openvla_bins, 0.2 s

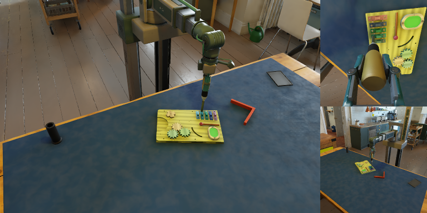R 211 -99 1110, 0 73 68, -8 68 -73, 34. Base. Camera 872, 0 -74 -67

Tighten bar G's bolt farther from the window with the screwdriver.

128 129 129 128 128 128 65 128 128 128
